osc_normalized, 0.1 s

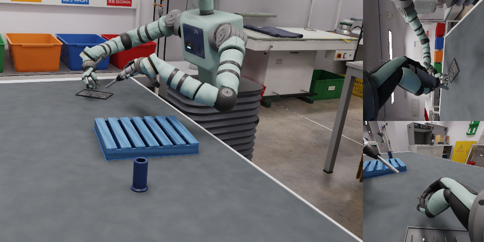R 535 -100 56, -35 61 -71, 84 53 4, 0, tips 15 34 90, 16 45 91, 6 36 57. L 464 70 167, 50 -61 -62, 43 79 -43, 26, tips 13 -17 105, 20 -56 105, 4 -56 105. Base. Camera 1025 1567 567, -46 -82 -35, -88 46 9

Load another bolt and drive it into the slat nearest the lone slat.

[-0.001, 0.003, 0.006, 0.013, 0.017, -0.015, 1.00, 0.000, 0.000, 0.000, 0.000, 0.000, 0.000, 0.000, 0.000, 0.000, -0.008, -0.042, -0.020, -0.009, -0.069, -0.087, 0.73, 0.000, 0.000, 0.000, 0.000, 0.000, 0.000, 0.000, 0.000, 0.000, 0.000, 0.000, 0.000]
